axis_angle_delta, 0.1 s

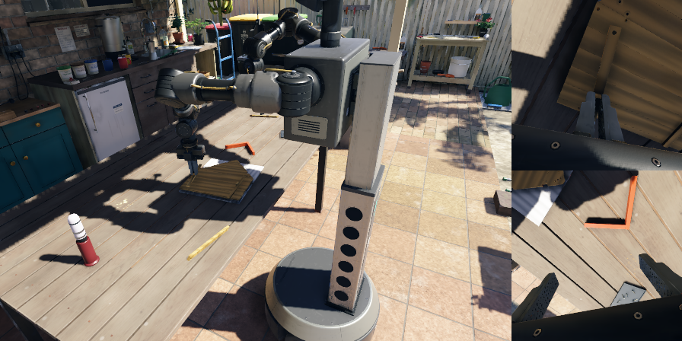R 469 -251 237, 0 -1 -100, 87 -50 0, 110. L 559 160 78, 0 0 -100, -94 -34 0, 7. Base. Camera -248 1042 767, 42 -75 -51, -88 -47 -4

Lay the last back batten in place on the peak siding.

right position: 0.0 0.0 0.0
left position: 1.0 -2.5 -0.9; rotation: -0.03 -0.01 -1.00 10.6; gripper: 0.0
base: 0.0 0.0 0.0
